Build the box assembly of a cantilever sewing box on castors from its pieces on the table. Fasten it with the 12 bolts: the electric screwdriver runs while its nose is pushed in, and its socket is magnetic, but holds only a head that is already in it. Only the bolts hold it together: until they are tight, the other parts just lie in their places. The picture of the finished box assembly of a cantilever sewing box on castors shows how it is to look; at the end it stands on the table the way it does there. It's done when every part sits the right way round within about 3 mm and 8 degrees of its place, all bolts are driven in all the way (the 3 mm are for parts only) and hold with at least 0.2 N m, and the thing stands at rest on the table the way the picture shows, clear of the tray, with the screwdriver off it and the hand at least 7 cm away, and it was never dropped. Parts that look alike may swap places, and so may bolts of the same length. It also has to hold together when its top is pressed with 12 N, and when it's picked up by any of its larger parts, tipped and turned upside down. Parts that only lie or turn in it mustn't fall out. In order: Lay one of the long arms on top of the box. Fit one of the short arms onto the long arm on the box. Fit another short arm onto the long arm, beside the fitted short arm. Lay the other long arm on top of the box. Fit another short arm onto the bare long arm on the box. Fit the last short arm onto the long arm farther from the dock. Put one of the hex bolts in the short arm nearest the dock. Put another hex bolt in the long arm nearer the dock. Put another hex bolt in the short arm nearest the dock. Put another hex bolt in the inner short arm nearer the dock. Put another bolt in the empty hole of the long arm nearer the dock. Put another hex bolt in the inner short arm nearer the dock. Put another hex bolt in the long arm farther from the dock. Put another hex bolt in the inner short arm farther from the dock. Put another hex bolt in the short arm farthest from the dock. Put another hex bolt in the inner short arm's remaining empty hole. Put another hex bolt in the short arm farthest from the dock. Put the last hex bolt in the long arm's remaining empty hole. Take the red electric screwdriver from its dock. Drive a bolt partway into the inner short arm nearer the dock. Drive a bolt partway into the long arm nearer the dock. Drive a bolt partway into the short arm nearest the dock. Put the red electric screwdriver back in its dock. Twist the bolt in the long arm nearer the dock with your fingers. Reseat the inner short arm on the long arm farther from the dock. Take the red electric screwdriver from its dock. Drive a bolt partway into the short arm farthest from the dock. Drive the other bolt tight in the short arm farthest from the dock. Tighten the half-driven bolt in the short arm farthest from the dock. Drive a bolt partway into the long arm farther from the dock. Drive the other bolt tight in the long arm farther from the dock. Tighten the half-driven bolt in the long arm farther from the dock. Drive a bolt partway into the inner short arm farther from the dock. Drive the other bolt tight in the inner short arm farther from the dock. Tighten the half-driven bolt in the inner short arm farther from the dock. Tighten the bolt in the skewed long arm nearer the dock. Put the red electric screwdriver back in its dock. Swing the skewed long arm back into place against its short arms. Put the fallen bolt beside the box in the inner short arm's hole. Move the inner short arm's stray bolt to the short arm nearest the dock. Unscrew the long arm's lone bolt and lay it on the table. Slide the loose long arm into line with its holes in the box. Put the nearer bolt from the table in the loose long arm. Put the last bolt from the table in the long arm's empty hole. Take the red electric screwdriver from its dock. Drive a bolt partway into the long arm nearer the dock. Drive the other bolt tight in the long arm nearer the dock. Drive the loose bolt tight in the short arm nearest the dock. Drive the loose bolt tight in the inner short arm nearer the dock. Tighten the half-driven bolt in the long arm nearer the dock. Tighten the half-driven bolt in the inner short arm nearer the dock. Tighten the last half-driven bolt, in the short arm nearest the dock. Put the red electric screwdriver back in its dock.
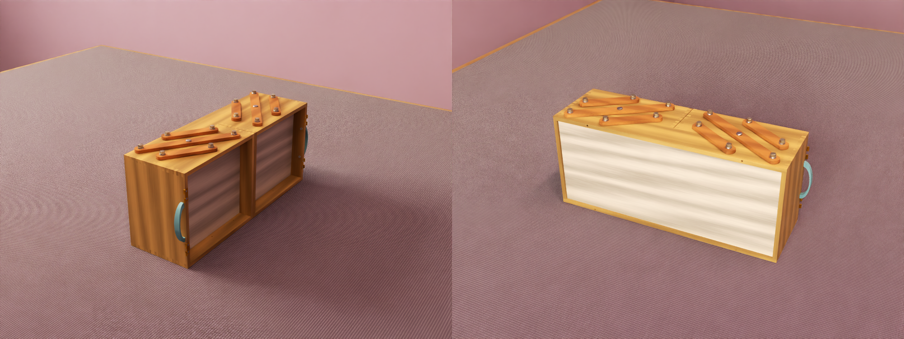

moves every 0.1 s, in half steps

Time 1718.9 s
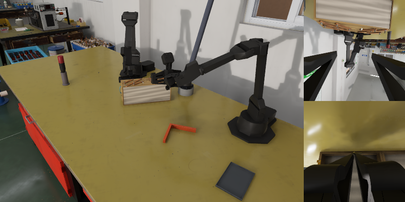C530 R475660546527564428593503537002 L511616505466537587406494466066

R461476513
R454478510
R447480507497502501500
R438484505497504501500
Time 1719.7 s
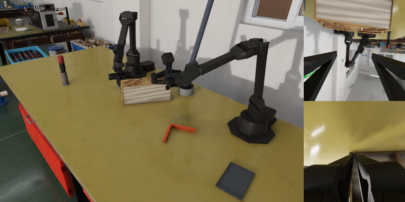C530 R457659550524565428594502534002 L511616505466537587406494466066

R424492493497506503500
R423492492497506503500
R422490489497508501500
R421490487497510501500
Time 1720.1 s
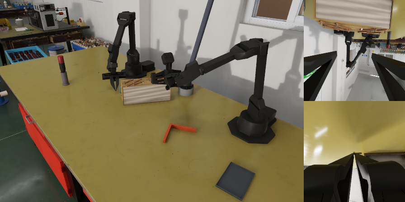C530 R446659550522566428595502531002 L511616505466537587406494466066

R421490485497510501500
R422490483497512503500
R423490481495514502500
R422490478495514502500
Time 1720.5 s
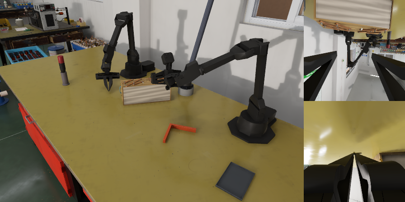C530 R435659549517566426597503525002 L511616505466537587406494466066

R423492477497514503500
R423492477497516503500
R425492477497514503500
R430492480497514503500
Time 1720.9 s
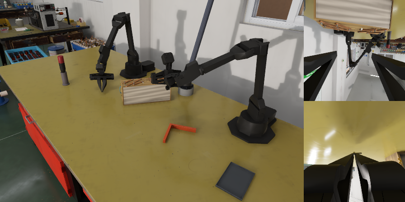C530 R425660546511566425598503518002 L511616505466537587406494466066

R437492483497512503500
R452494485
R464494488497506503500
R474494490
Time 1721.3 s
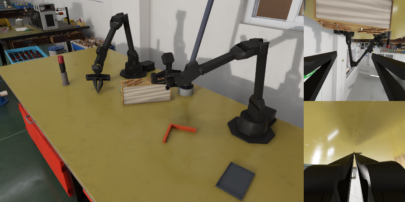C530 R419661545508566425599504514002 L511616505466537587406494466066

R480494491
R484492493
hold
hold
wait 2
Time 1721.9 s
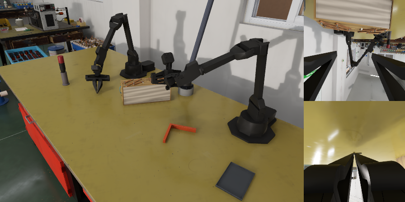C530 R419661545508566425599503513002 L511616505466537587406494466066

hold
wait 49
R492490494
R494492493497500503500
R496496494
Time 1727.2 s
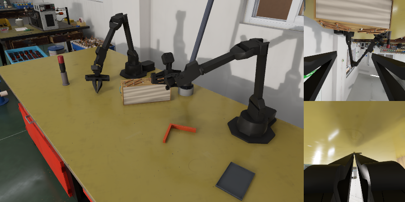C530 R418661545507565425599504513002 L511616505466537587406494466066

R500500496497500501500
R502502496
R503504497
R505506498498498499500
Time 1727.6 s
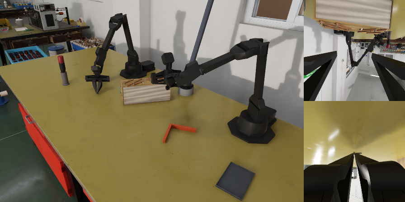C530 R418662545507565424599504513002 L511616505466537587406494466066

R503506497
R503504497
hold
R499496497
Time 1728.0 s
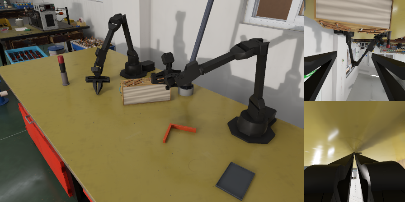C530 R419664545508565424599503513002 L511616505466537587406494466066

hold
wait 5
R499496497497500501515
R499496497497500501512
hold
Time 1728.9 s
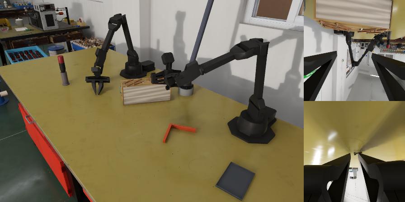C530 R419664544508565424599504513014 L511616505466537587406494466066

hold
R499490497
R495478496497500503500
R494468493
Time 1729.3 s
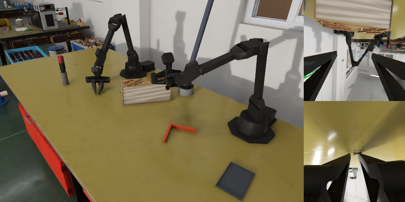C530 R419664545508565424599503513014 L511616505466537587406494466066

R491458491494500504500
R489448491
R488444492495500502500
R488440497501498498500
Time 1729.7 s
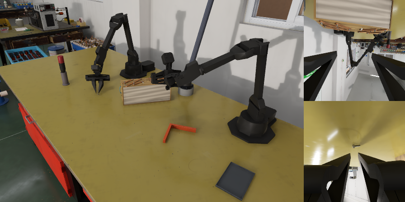C530 R419660545509565425599501514014 L511616505466537587406494466066

R489440504509498491500
R492440512520496485500
R496442520531496479500
R496446529545498478500
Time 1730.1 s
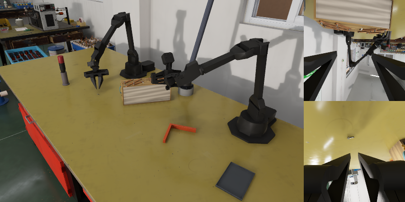C530 R421654547520573435598485513014 L511616505466537587406494466066

R493448534556506483500
R491450535562514493500
R492450532564524504500
R495450526561530516500
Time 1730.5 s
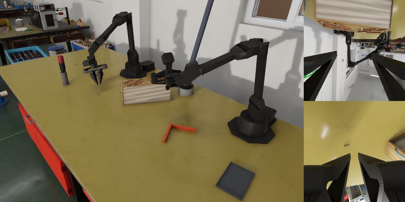C530 R421651554522590463596473492014 L511616505466537587406494466066

R492448523556538527500
R490450517546538534500
R488452512534536537500
R488456508524530535500
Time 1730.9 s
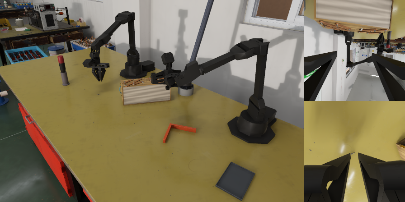C530 R420647559503599488593493465014 L511616505466537587406494466066

R490460502514522528500
R491466496505514522500
R492470492
R494472489
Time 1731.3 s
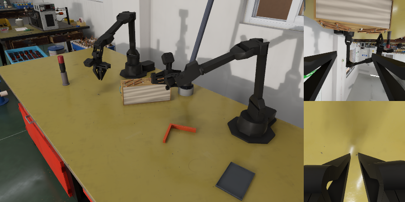C530 R420645560493600496590504457014 L511616505466537587406494466066

hold
hold
hold
hold
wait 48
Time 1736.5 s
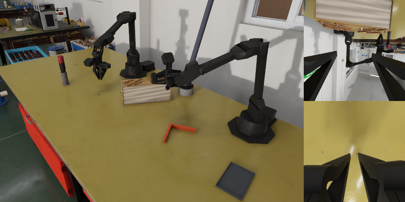C530 R419645560493600495590505457014 L511616505466537587406494466066

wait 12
R496480489495502502497
R494486489496510500500
R492490488495520498500
R488498484496534494500
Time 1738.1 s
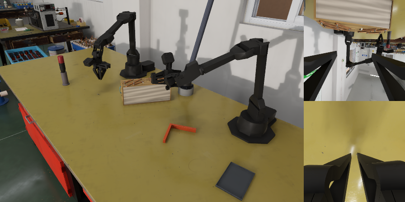C530 R420645560493600496589504454011 L511616505466537587406494466066

R484502482498548490500
R481504478497560488500
R481506474498570486500
R483506470498578484500
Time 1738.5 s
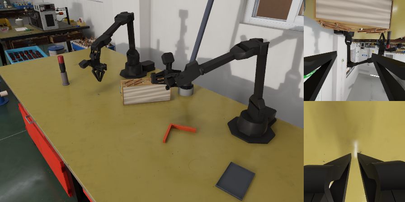C530 R418647558499600498571499429011 L511616505466537587406494466066

R483508470501582483500
R483508470501582483500
R483510470503582484500
R483510470505580485500
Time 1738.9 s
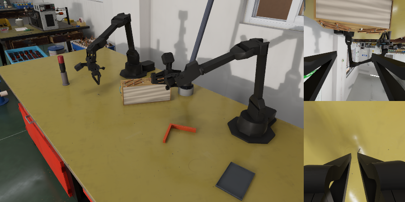C530 R417651554509600499532496405011 L511616505466537587406494466066

R484514471505574485500
R485520476506564487500
R486524478502552490500
R486524483501536494500
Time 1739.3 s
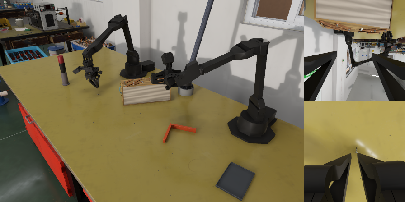C530 R416656552517599500494501400011 L511616505466537587406494466066

R486518483499524497500
R485510485
R487502485495508502500
hold
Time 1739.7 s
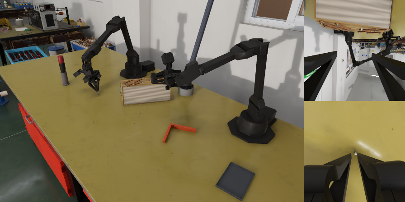C530 R416660551519598499485502401011 L511616505466537587406494466066

hold
hold
hold
R489490495
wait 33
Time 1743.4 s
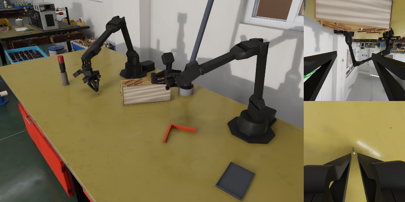C530 R415660550518598498485501401011 L511616505466537587406494466066

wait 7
R494490495
R498494495497500501500
R502502495497498501500
R507510494497496501500
R511518496498494499500
R511522496
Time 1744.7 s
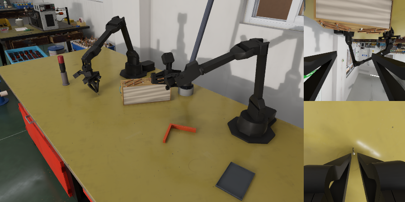C530 R416662550518598498485501401011 L511616505466537587406494466066

R511520496500494500500
R507514494
R507508494
hold
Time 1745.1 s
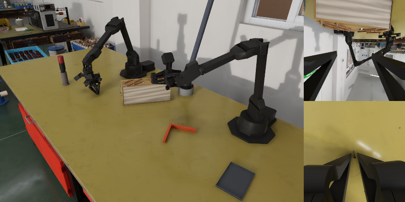C530 R416666550519598499487502401011 L511616505466537587406494466066

R502498495497498501500
R504498495497498501495
hold
hold
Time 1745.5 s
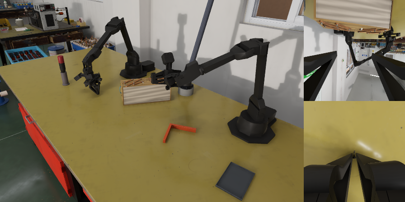C530 R417666551519598500487502401006 L511616505466537587406494466066

R502498490
hold
R502498490497498503497
hold
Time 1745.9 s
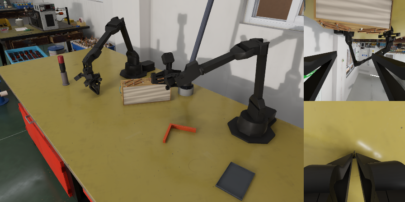C530 R417666551519598500487502401006 L511616505466537587406494466066

hold
hold
hold
R502498490
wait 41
R502494490
R499482488495498502500
R497468488494498504500
R498454486
R500442485489494504500
R506428483486488502500
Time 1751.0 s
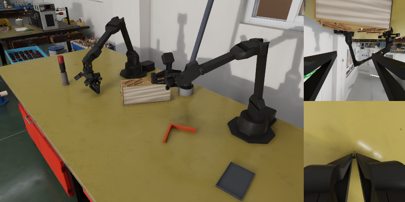C530 R417665551520598500487503401006 L511616505466537587406494466066

R517420481480478500500
R530412481473466497500
R543404478465454495500
R558400478457444494500
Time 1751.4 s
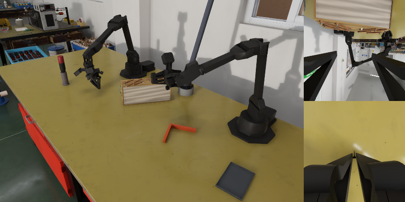C530 R420654549523597493504492400006 L511616505466537587406494466066

R571398479450436493500
R580396479446432493500
R582394478443432496500
R584398478442432498500
